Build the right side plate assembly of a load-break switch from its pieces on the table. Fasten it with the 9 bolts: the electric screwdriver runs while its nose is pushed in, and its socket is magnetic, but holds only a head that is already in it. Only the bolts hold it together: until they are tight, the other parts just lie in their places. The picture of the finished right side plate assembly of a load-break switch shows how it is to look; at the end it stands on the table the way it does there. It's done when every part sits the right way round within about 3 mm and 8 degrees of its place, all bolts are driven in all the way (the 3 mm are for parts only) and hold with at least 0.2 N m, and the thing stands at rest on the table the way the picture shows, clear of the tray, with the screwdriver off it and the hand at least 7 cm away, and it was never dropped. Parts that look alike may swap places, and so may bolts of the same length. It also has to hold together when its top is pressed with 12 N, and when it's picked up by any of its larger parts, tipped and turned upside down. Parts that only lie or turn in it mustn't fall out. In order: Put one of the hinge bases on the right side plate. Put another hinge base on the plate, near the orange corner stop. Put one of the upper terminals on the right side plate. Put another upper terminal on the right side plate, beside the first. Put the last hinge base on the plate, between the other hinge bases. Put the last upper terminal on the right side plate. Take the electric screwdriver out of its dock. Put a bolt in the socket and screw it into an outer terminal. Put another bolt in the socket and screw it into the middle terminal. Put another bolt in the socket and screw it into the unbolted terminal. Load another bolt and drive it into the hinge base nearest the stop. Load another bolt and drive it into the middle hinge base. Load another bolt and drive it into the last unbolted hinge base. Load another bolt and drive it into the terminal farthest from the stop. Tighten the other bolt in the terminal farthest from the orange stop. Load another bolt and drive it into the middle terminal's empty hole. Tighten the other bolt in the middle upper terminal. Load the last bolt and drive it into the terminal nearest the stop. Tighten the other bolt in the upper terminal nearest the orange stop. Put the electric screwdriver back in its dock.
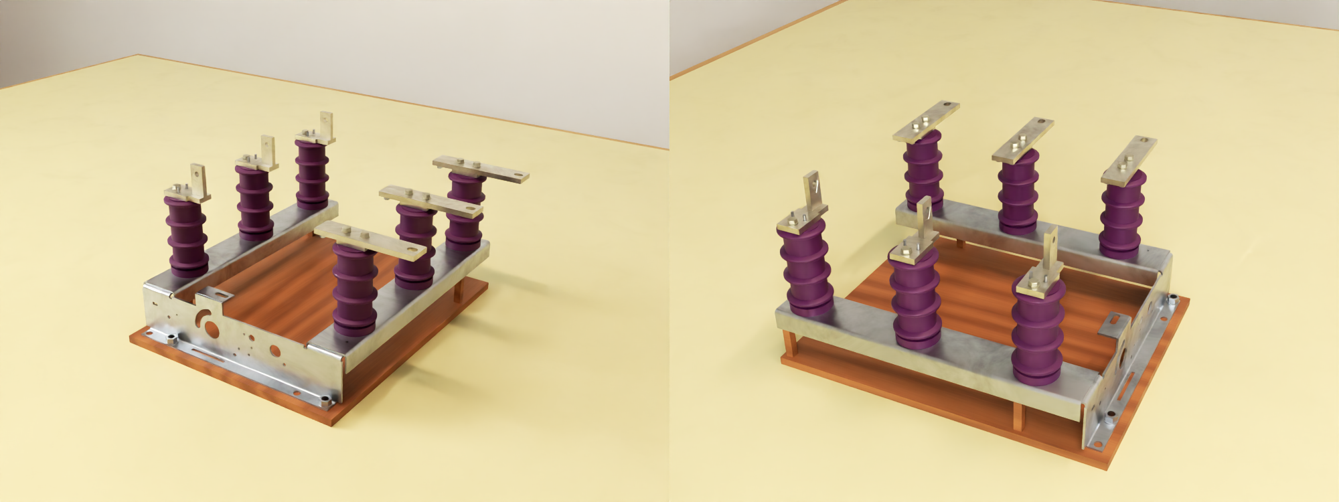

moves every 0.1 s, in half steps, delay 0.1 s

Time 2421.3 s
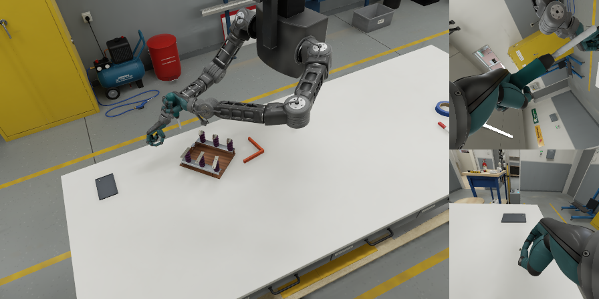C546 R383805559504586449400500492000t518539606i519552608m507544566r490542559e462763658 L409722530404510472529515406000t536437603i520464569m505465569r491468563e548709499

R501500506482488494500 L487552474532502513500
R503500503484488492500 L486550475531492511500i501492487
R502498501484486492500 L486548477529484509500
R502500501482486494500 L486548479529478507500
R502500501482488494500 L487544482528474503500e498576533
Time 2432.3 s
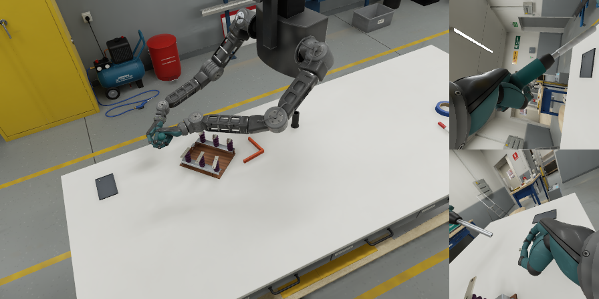C546 R387803560542547423411504454000t518539606i520551608m507544566r490542559e458761661 L399762510453548426585547476000t536437603i520464569m506465568r491468563e532741524

L501514512507492494500m499488491
L500522518506488490500i502492489
L498530525507486488500
L498532525507486488500
L497530523508488490500
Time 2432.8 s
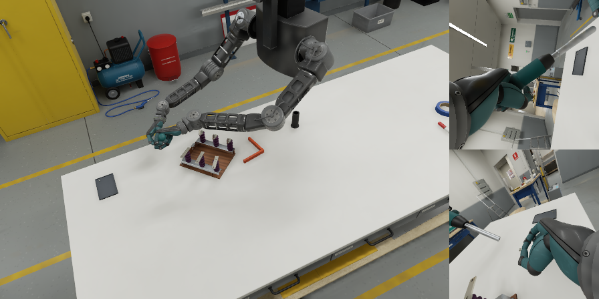C546 R387803560542547423411504454000t518539606i520551608m507544566r490542559e458761661 L400768513462553424590542485000t536437603i520464569m505465568r491468563e529741529

L497524519506490492500
L496516516503494495500i501492488
L497510511501496498500m500488492
Lr499491491
Rt501502499 L499500502502500500500
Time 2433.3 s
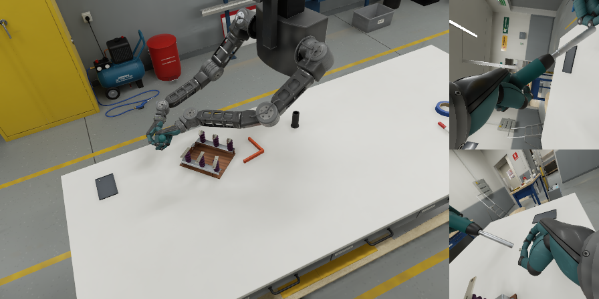C546 R387803560542547423411504454000t518539606i520551608m507544566r490542559e458761661 L400774518472558423593537494000t536437603i520464569m505465569r491468563e524742535

Ri500497498
hold
hold
hold
hold
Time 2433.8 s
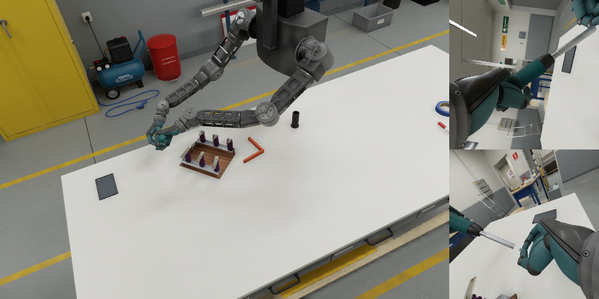C546 R387803560542547423411504454000t519539606i519551608m507544566r490542559e458761661 L399774518472558423593536494000t536437603i520464569m506465569r491467563e524742536

Li501492488
hold
hold
Lm500489491
Rt500503498
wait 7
Lm499488491
hold
hold
Lr499492490
hold
hold
hold
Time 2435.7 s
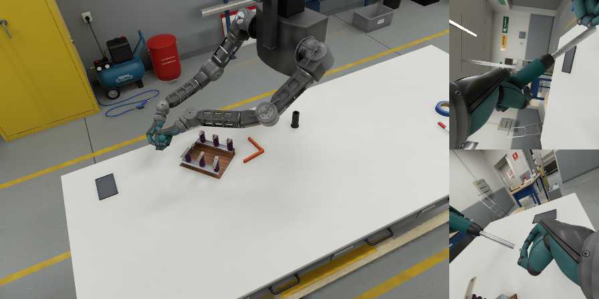C546 R387803560542547423411504454000t519539606i519551608m507544566r490542559e458761661 L399774518472558423593536494000t536437603i520464569m505465568r491468563e524742536

hold
Rt499503498 Lm500488491
hold
hold
hold
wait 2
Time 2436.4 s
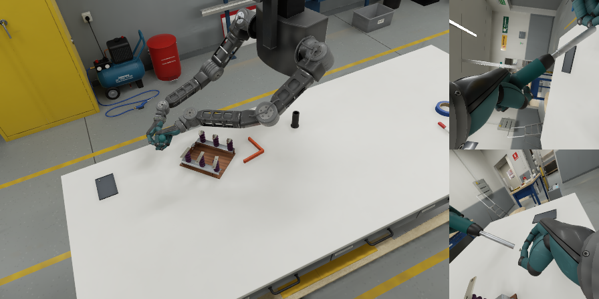C546 R387803560542547423411504454000t518539606i519551608m507544566r490542559e458761661 L399774518472558423593536494000t536437603i519464569m505465568r491468563e524742536

hold
Li500492487
hold
Lr500492491
Lm500488492
Li501492488
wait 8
Li502492488
hold
hold
hold
hold
hold
hold
hold
Li501492488m500489491
hold
hold
Lr499492490
hold
hold
hold
hold
hold
Lr499491491
hold
hold
Lm500488492
hold
hold
hold
hold
hold
hold
L495504503500504502500i500492487
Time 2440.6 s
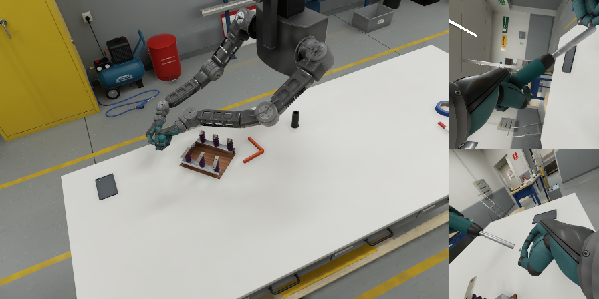C546 R387803560542547423411504454000t518539606i519551608m507544566r490542559e458761661 L399774518472558423593536494000t536437603i520464569m506465569r491468563e524742536

L491508506499506506500
L492510508499508506500
R498498500 L492506508499508506500
L495502503499506504500
L497500503i501492488
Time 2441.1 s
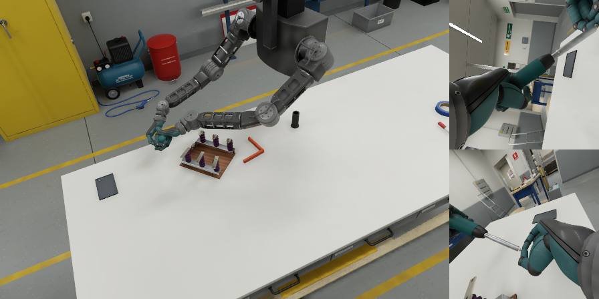C546 R387803560542547423411504454000t518539606i519551608m507544566r490542559e458761661 L397776520465555424591541488000t536437603i519464569m506465569r491468563e524743536

L499500502
L499502502
Rt501503499 L499500502
L499498502m500489491
L499496502
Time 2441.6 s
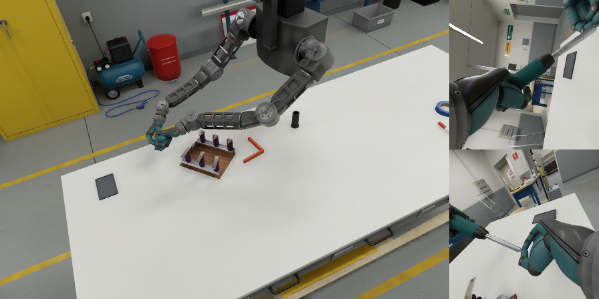C546 R387803560542547423411504454000t518539606i519551608m507544566r490542559e458761661 L397777521464555424590541487000t536437603i519464569m506465569r491468563e524743537

L499496502
L500498502
L500500502
Li502492488
L498500500
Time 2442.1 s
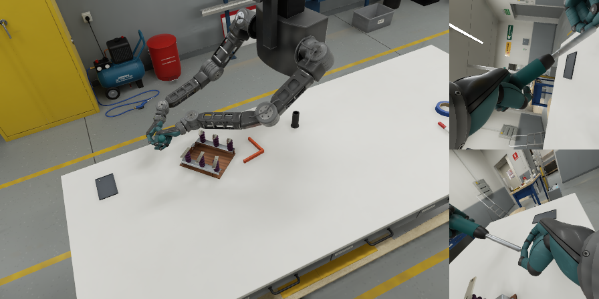C546 R387803560542547423411504454000t518539606i519551608m507544566r490542559e458761661 L397776521464555424590541487000t536437603i520464569m506465568r491468563e524743537

L498500499
L498500499m499488491
L498500499
L498498500
L500498502
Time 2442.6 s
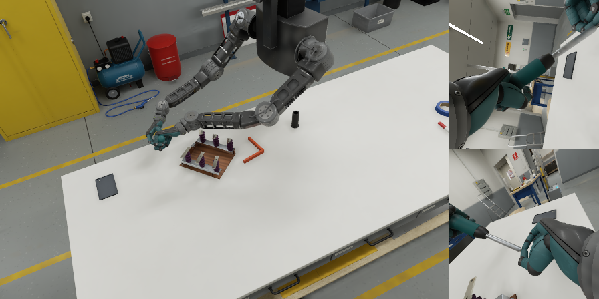C546 R387803560542547423411504454000t518539606i519551608m507544566r490542559e458761661 L397777521464555425590541487000t536437603i520464569m505465568r491468563e524743537

L502500501
hold
L499500502
Li501492488
R500498498
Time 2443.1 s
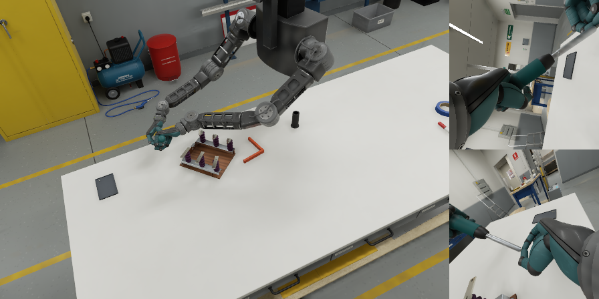C546 R387803560542547423411504454000t518539606i519551608m507544566r490542559e458761661 L397777521464555425590541487000t536437603i520464569m505465568r491468563e524743537

Lm500488492
Lr500492490
hold
hold
hold
hold
hold
Lm500488491
hold
hold
hold
Lr499491491
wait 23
L498500500500500502500m501488491
L498498500499504504500
L496498501496508507500i501492487
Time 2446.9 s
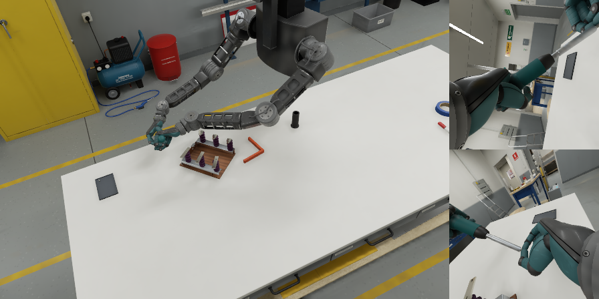C546 R387803560542547423411504454000t518539606i519551608m507544566r490542559e458761661 L396777521463555425590542486000t536437603i520464569m506465569r491468563e524743537

L494496499495512512500
L490496502495516514500m500488491
L491494504493518514500
L493494504495514512500m499488491
L497498503498508507500
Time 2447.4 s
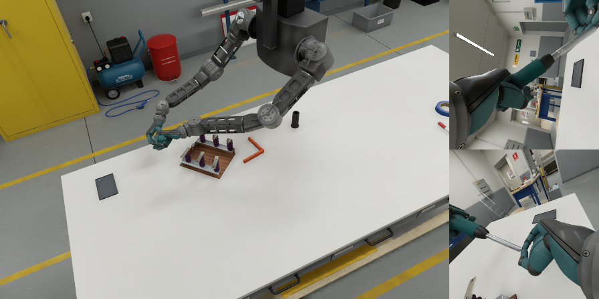C546 R387803560542547423411504454000t518539606i519551608m507544566r490542559e458761661 L394775521448545428582550472000t536437603i520464569m506465569r491468563e527744534

L500502502502500500500
L506504499506486490500
L508504498510476481500
L510506500511472477500
L510506500513472476500e473484523
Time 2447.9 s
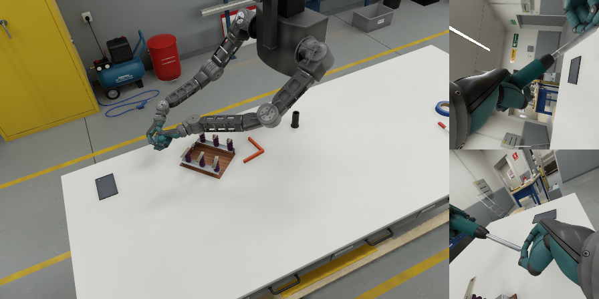C546 R387803560542547423411504454000t518539606i519551608m507544566r490542559e458761661 L396776521458552425587545482000t536437603i520464569m505465568r491468563e526744535

L513504501513472476500i501492488
L511500503509474477500e469474524
L510500506506480484500
Le488486503
L498498500498506507500
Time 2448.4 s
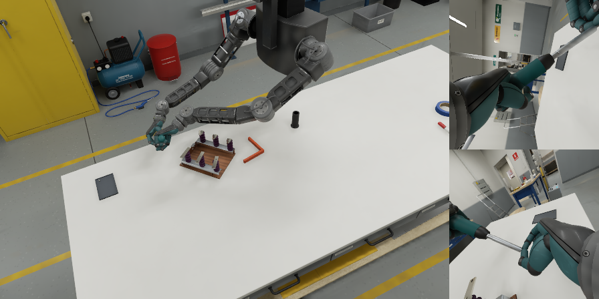C546 R387803560542547423411504454000t518539606i519551608m507544566r490542559e458761661 L399778521483563424595530504000t536437603i520464569m505465569r491468563e519740541

L493496498495516514500
Lm500488492e513510495
L496500501499504502500
hold
hold
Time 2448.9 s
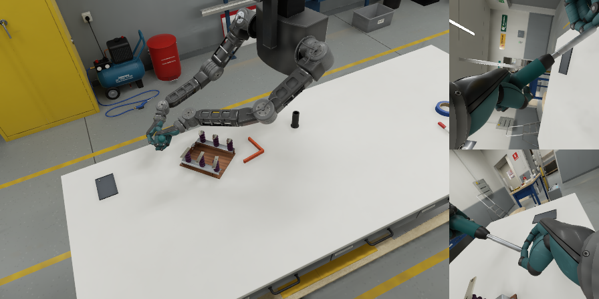C546 R387803560542548423411504454000t518539606i519551608m507544566r490542559e458760661 L398778521473559424593536495000t536437603i520464569m505465569r491467563e522740539

hold
hold
hold
hold
hold
Lm500489491
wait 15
Lr500492490
hold
hold
hold
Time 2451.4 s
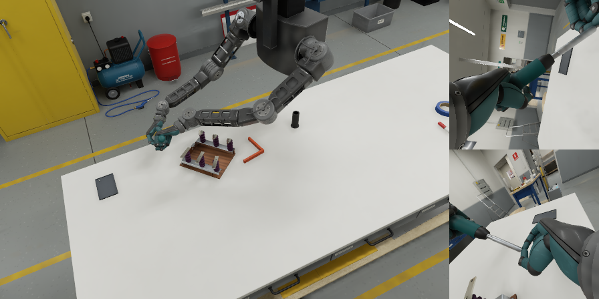C546 R387803560542547423411504454000t518539606i519551608m507544566r490542559e458760661 L398778521473559424593536495000t536437603i520464569m506465568r491468563e522741539

hold
hold
hold
Lr499492491
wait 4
R500500500t501502499i500498499m500500501
R498502500r500500501
R497504503t501501499m500499502
R497504503r500500502
R498508507
R496510509m500500501
R495512512 Li502492488
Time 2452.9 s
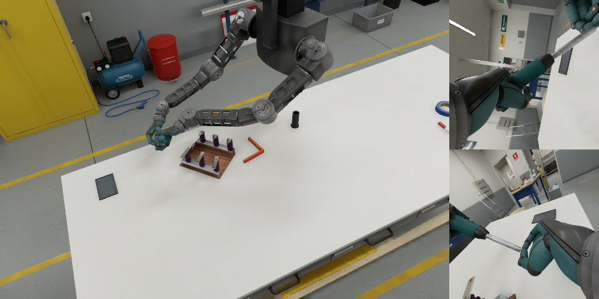C546 R386804560542547423411504454000t519539606i519551608m507543568r490541561e458760661 L398778521474559424593536495000t536437603i520464569m506465568r491468563e521741539

R494512510m500500501
R497510505t499501500m500500501r500499501 Lm499488492
R499506502 Lr499491491
hold
hold
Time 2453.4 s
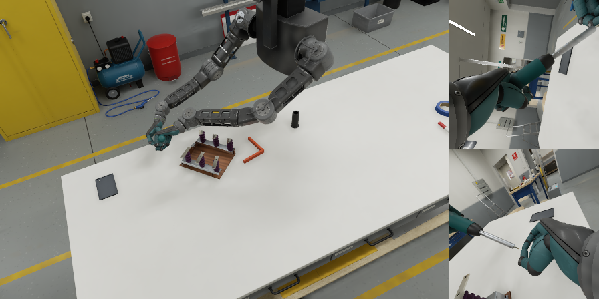C546 R386807562542547423411504454000t518539606i519551608m507543569r490541562e458760660 L398778521474559424593535495000t536437603i520464569m505465569r491468563e521741539

Rm500500501 Li501492488
L500498500
Lm500488491
hold
hold
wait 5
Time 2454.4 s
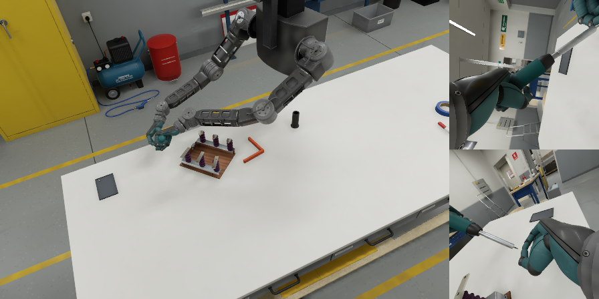C546 R386807562542547423411504454000t518539606i519551608m507543570r490541562e458760660 L398778521474559424593535495000t536437603i520464569m505465569r491467563e522741539

hold
hold
hold
hold
Lm500489491r500492490
hold
hold
hold
hold
hold
hold
Lr499491491
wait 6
Lm500488492
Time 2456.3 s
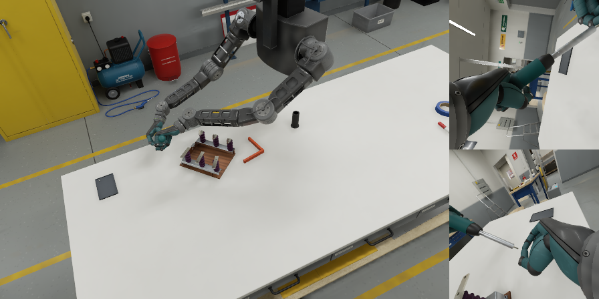C546 R386807562542547423411504454000t518539606i519551608m507543570r490541562e458760660 L398778521474559424593535495000t536437603i520464569m505465568r491468563e522741539

Li501491489
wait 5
Li501492488m500489491
hold
hold
hold
hold
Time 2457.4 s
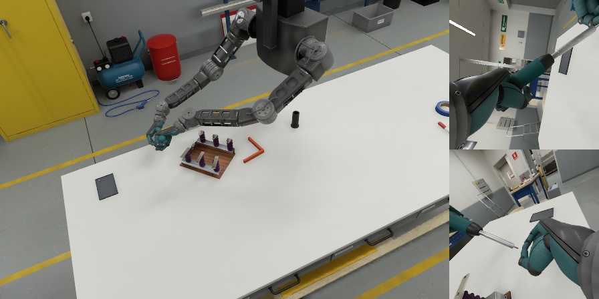C546 R386807562542547423411504454000t518539606i519551608m507543570r490541562e458760660 L398778521474559424593535495000t536437603i520464570m506465569r491467563e522741539

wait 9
Li501492487
hold
hold
hold
Lm499489491
hold
Lr499492491
hold
hold
hold
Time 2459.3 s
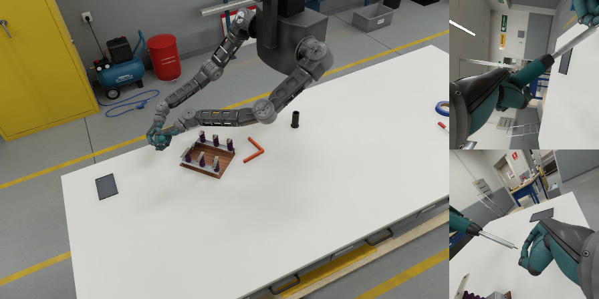C546 R386807562542547423411504454000t518539606i519551608m507543570r490541562e458760660 L398778521474559424593535495000t536437603i520464569m505465569r491467563e522741539

hold
hold
Lm500489491
hold
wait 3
Li501492488
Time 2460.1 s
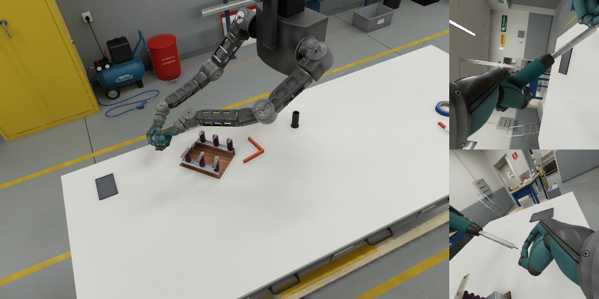C546 R386807562542547423411504454000t518539606i519551608m507543570r490541562e458760660 L398778521474559424593535495000t536437603i520464569m505465569r491467562e522741539

hold
hold
hold
hold
hold
hold
Lm500488491
Lr500492491
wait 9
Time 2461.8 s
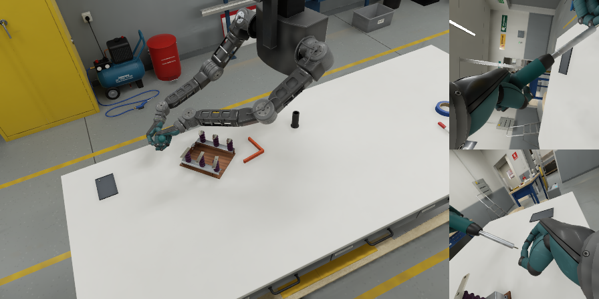C546 R386807562542547423411504454000t518539606i519551608m507543570r490541562e458760660 L398778521474559424593535495000t536437603i520464569m505465569r491467562e522741539

hold
Lr499492491
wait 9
L501494498
L502490493
L506484490500502502500
L512478491499508506500
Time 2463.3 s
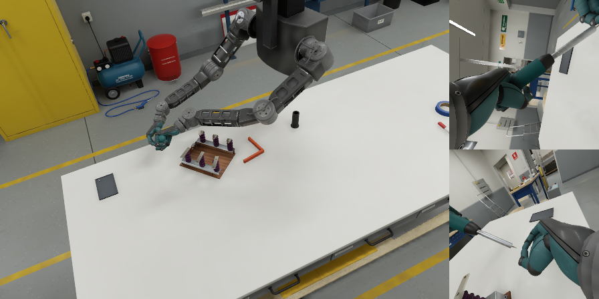C546 R386807563542547423411504454000t518539606i519551608m507543570r490541562e458760660 L399776520473559423593536495000t536437603i520464569m505465569r491467562e522741538

L517476496499514511500
L524476498495520514500
L525474502494524516500
L526474506492528518500
L527476510490530519500
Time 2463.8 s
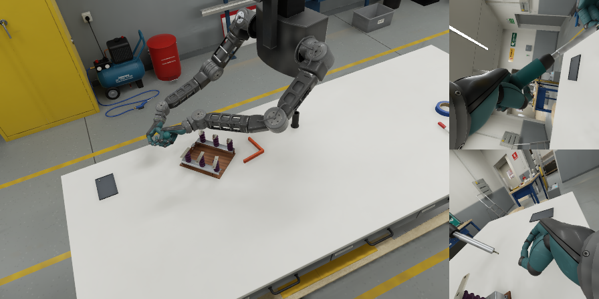C546 R386807562542547423411504454000t518539606i519551608m507543570r490541562e458760661 L404769520454551427586546477000t536437603i520464569m505465569r491467562e532743526

L527478510488530517500
L527478510485528516500
L527478508483528516500
L525476508483528514500
L525476508482528511500
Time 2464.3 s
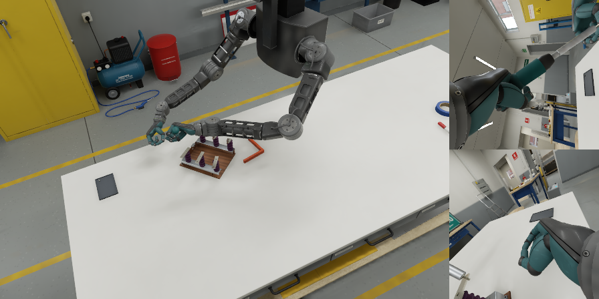C546 R386807563542548423411504454000t518539606i519551608m507543570r490541562e458760661 L410763523428531438568553449000t536437603i520464569m505465569r491467562e547746517

L525476508480528509500e535492473
L524476506477526508500
L524476506475524506500
L524474506474524504500
L524474506473524500500
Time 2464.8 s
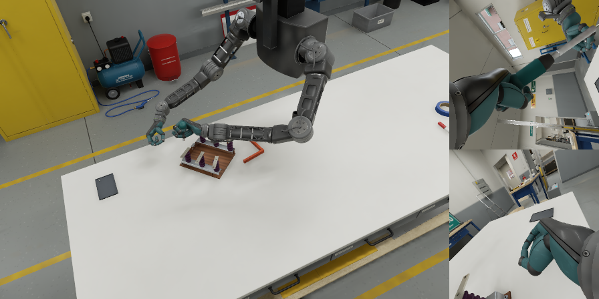C546 R386807563542547423411504454000t518539606i519551608m507543570r490541562e458760661 L417756526413513452548542423000t536437603i520464569m505465569r491467562e556744510

L524474506471522499500
L522474507470520497500
L522474507472518495500
L522476507471516493500
L520480507471516491500i502492488
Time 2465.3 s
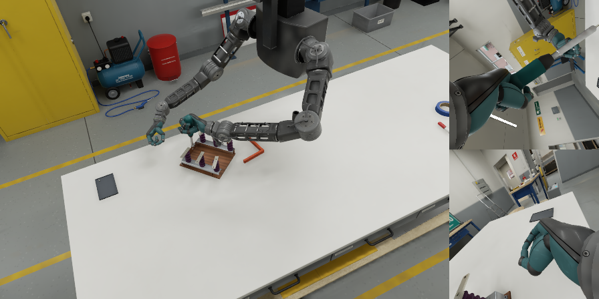C546 R386807563542547423411504454000t518539606i519551608m507543570r490541562e458760661 L423749529405504468533518407000t536437603i520464569m505465569r491467562e561730501

L518492506475512490500
L514502505480508493500
L508518506488506495500i501492488
L503526503495504497500
L500526500497502497500
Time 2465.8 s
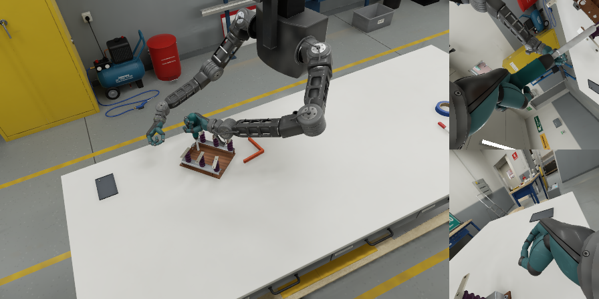C546 R386807562542547423411504454000t518539606i519551608m507543570r490541562e458760661 L427750531403504475525498403000t536437603i520464569m505465569r491468562e562719496

L500518500
L500510500
hold
hold
Lm500488492
hold
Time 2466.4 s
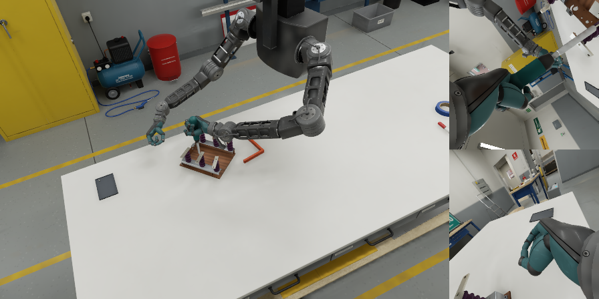C546 R386807562542547423411504454000t518539606i519551608m507543570r490541562e458760661 L427754531403504476524497403000t536437603i520464569m506465569r491467562e562720497

hold
hold
hold
hold
hold
Lm500489491
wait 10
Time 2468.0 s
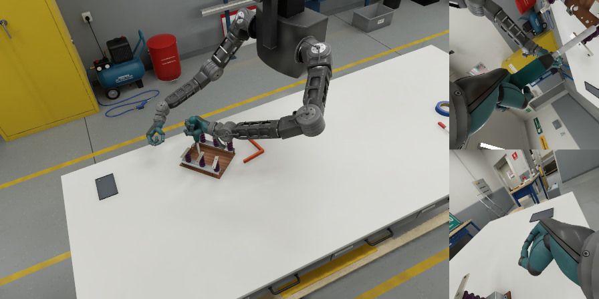C546 R386807562542547423411504454000t518539606i519551608m507543570r490541562e458760661 L427754531403504476524497403000t536437603i520464569m506465569r491468562e562720497

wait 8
Lr500491492
Lm499488491
hold
Li500492488
hold
hold
Li501492488r499492491
hold
hold
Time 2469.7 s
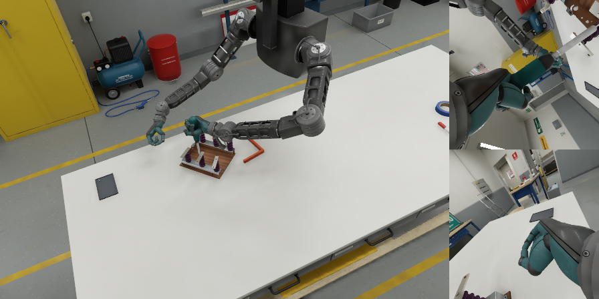C546 R386807562542547423411504454000t518539606i519551608m507543570r490541562e458760661 L427754531403504476524497403000t535437603i519464569m505465569r491467563e562720497

hold
hold
Lm500489491
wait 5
Li502492488
hold
hold
hold
Lm500488491
Li501492488
hold
hold
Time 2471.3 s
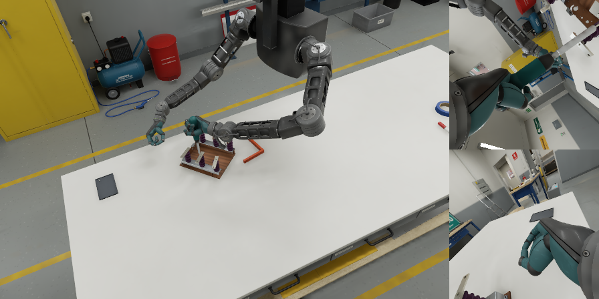C546 R386807562542547423411504454000t518539606i519551608m507543570r490541562e458760661 L427754531403504476524497403000t536437603i520464569m505465569r491467562e562720497

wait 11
Lr499492491
hold
hold
hold
hold
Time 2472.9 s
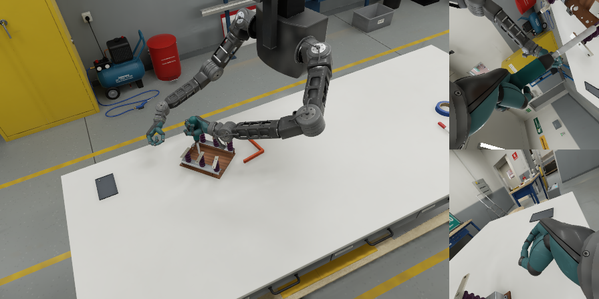C546 R386807562542547423411504454000t518539606i519551608m507543570r490541562e458760661 L427754531403504476524497403000t536437603i520464569m505465569r491467562e562720497

hold
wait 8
L500502498
L500506498
L500510498
L500510498
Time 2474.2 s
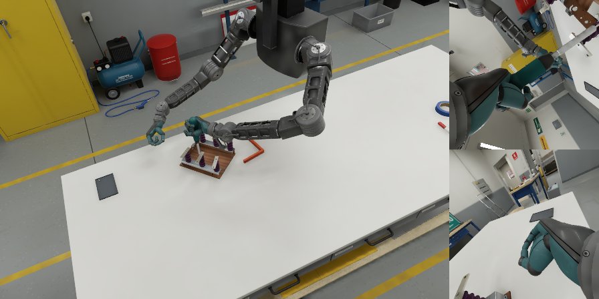C546 R386807562542547423411504454000t518539606i519551608m507543570r490541562e458760661 L427755531403504476524497403000t536437603i520464569m505465569r491467562e561720497

L500510498
L500506500
L500504500e496496501
L498502500
L496500499
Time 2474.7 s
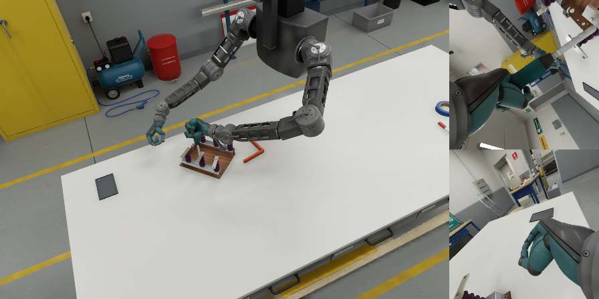C546 R386807563542548423411504454000t518539606i519551608m507543570r490541562e458760661 L427757530403504476524497403000t536437603i520464569m505465569r491467562e561721497

L496500501
L500498502
L502498501
L504500499
hold
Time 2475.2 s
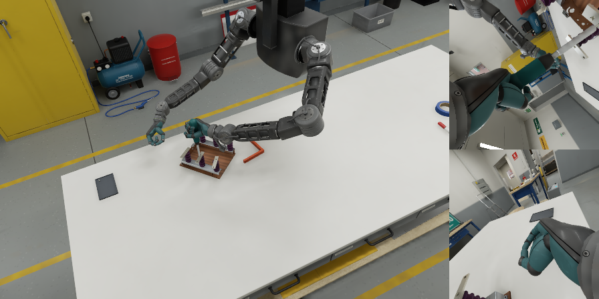C546 R386807562542547423411504454000t518539606i519551608m507543570r490541562e458760660 L427757530403504476524497403000t536437603i520464569m505465569r491467562e561721497

L500498498
hold
L496498499
L496500501
L499498504
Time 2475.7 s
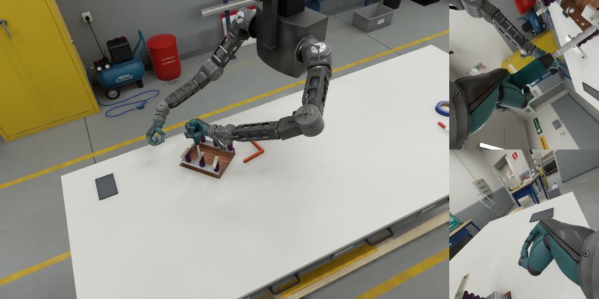C546 R386807562542547423411504454000t518539606i519551608m507543570r490541562e458760660 L427757530403504476524497403000t536437603i520464569m505465569r491467562e561720497

hold
L502500500
L501500496
L501498494
hold
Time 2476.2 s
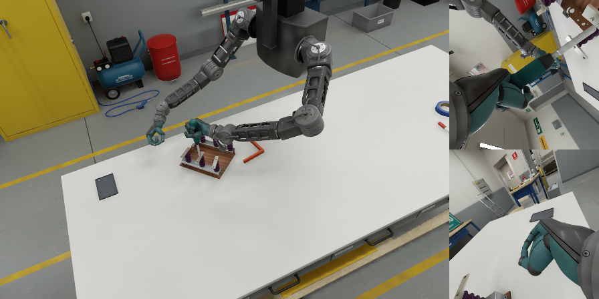C546 R386807562542547423411504454000t518539606i519551608m507543570r490541562e458760660 L427757530403504476524497403000t536437603i520464569m505465569r491467562e561721497

L500500500i500492488
L501500504
L499500506
hold
L496498499i501492488
